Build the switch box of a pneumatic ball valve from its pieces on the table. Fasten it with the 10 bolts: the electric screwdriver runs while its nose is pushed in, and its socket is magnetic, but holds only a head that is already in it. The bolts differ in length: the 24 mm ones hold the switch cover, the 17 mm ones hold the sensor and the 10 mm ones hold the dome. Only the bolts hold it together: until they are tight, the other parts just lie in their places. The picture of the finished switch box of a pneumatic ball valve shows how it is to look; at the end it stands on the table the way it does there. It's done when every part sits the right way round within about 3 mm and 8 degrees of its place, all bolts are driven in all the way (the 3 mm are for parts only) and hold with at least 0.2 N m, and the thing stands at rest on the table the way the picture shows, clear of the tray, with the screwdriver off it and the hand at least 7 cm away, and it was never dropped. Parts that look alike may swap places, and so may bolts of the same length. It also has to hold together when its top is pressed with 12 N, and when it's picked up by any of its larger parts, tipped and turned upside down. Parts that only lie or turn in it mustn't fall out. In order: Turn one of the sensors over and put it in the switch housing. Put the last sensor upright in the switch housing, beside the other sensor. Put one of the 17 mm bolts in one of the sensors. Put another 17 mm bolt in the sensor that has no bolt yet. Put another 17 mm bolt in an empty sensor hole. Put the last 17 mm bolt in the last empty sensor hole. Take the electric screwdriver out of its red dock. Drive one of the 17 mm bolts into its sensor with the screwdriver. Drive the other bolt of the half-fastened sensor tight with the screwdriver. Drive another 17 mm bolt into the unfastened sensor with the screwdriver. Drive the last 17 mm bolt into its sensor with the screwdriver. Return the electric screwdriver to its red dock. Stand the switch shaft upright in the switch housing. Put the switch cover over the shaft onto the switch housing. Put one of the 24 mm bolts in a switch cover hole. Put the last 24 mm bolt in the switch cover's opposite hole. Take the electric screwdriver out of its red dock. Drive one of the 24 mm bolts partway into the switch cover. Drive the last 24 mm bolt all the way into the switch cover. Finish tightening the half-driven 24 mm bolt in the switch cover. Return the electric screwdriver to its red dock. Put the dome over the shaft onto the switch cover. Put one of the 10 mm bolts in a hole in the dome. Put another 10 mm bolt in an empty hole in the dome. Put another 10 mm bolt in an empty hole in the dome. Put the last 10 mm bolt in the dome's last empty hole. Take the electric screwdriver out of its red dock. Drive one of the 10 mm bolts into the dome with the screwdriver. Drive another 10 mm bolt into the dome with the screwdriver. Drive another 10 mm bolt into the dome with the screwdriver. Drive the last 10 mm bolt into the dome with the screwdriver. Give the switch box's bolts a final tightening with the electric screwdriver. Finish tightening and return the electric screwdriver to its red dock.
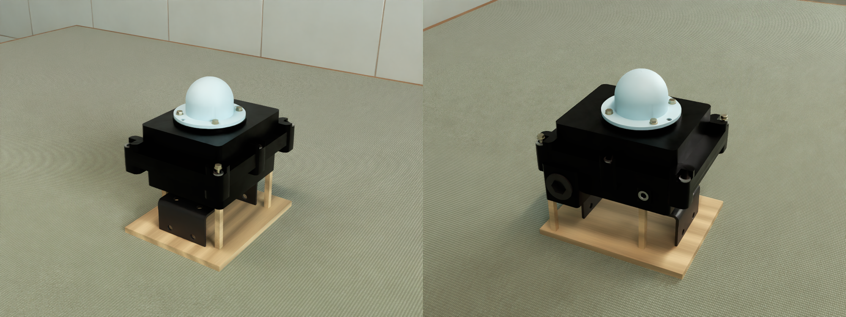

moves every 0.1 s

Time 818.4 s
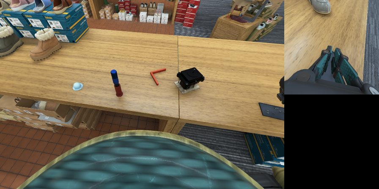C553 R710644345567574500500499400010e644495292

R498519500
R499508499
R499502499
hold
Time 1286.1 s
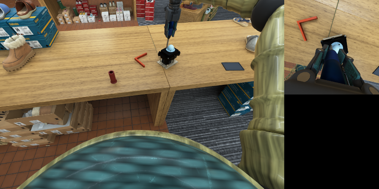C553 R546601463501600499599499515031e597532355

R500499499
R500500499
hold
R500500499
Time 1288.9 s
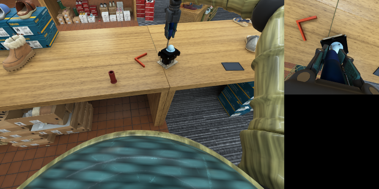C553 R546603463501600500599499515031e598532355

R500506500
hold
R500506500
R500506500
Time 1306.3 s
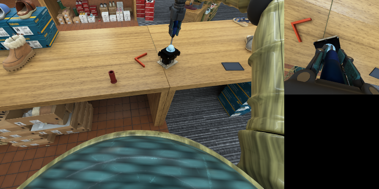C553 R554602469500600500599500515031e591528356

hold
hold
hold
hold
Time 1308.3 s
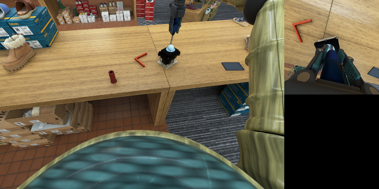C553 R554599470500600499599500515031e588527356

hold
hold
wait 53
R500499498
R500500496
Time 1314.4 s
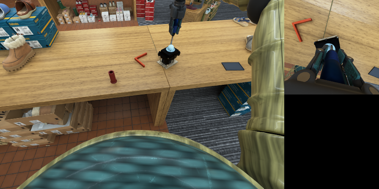C553 R554600469500600499599500515031e590527355

R499502499
R500501499
hold
hold
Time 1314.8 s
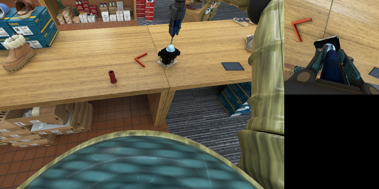C553 R554601469500600500599500515031e590527355

hold
hold
R499499499
hold
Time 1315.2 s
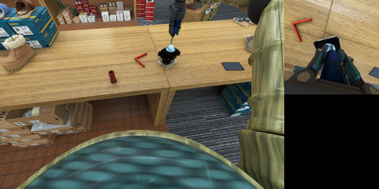C553 R554601469500600500599500515031e590527355

hold
hold
hold
R500499499
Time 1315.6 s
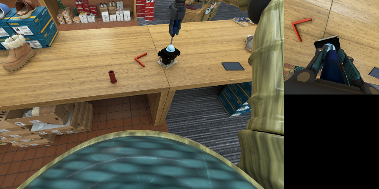C553 R554601469500600500599500515031e590527355

R501499500
hold
R501500500
R501500501
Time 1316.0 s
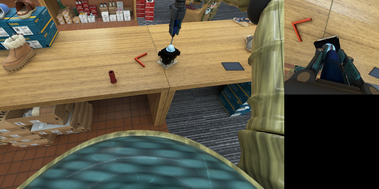C553 R555601469500600499599500515031e590527355

R501499501
hold
R500500499500500499500
R499499499
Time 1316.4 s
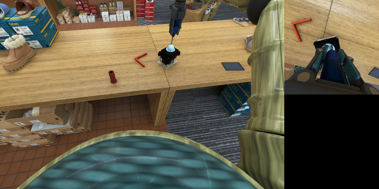C553 R555601469500600499599500515031e590527355

R499499499
R498499499
hold
R499499499
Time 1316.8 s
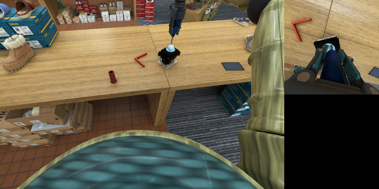C553 R554601469500600499599500515031e590527355

hold
R500499499
hold
hold
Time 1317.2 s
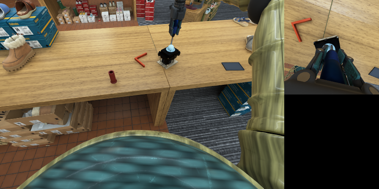C553 R554601469500600500599500515031e590526355

hold
R500500499
R500502499
R500504499
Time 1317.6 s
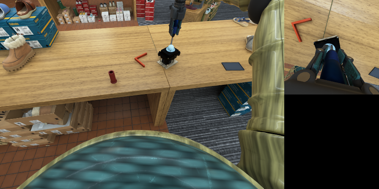C553 R554601469500600500599500515031e591526355

R500505500
R500505500
R500505500
R500505499
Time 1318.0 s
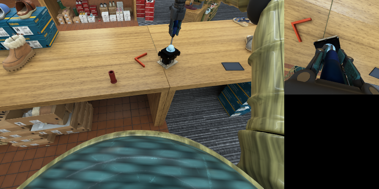C553 R554602469500600500599500515031e590527355

R500506499
hold
R500506500
hold
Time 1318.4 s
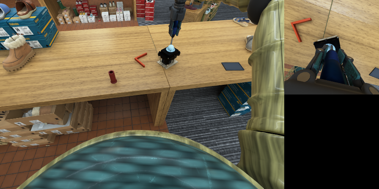C553 R554602469500600500599500515031e591527355

hold
R500507499
hold
hold
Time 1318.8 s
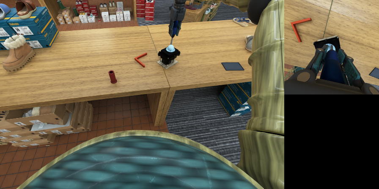C553 R554602469500600500599500515031e591527355

hold
hold
hold
hold
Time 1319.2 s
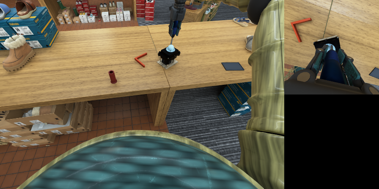C553 R554602469500600500599500515031e591527355

hold
hold
hold
hold
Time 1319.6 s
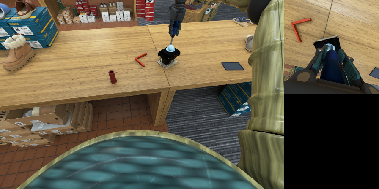C553 R554602469500600500599500515031e591527355

hold
hold
hold
hold
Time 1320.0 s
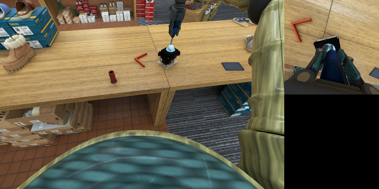C553 R554602469500600500599500515031e591527355

R500507500
R500505500
hold
hold
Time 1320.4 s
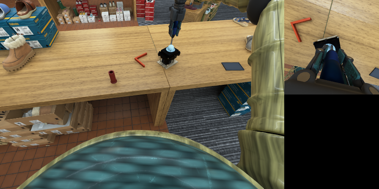C553 R554603469500600500599500515031e591527355

hold
hold
hold
R500505500
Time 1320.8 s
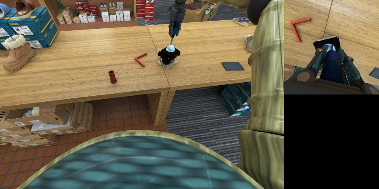C553 R554603469500600500599500515031e591527355

R500506500
R500506500
hold
R500506500
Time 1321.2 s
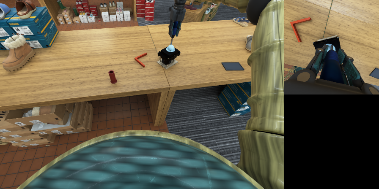C553 R554603469500600500599500515031e590527356

hold
R500506500
R500507500
hold
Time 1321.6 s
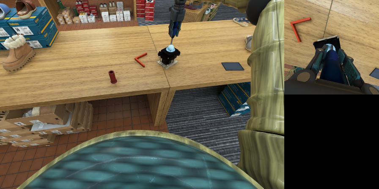C553 R554604469500600500599500515031e590528356

hold
hold
hold
hold
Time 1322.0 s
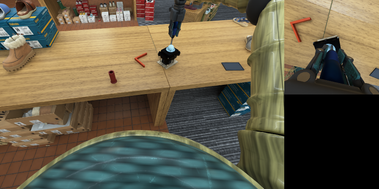C553 R554604469500600500599500515031e590528356

hold
R500507500
hold
hold
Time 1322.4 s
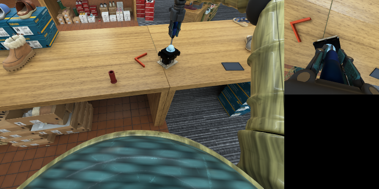C553 R554604469500600500599500515031e590528356

hold
hold
hold
hold
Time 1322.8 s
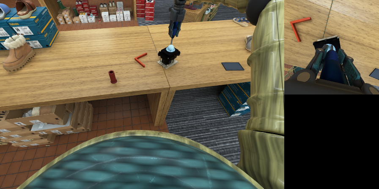C553 R554604469500600500599500516031e590528356

R500507500
hold
hold
hold
hold
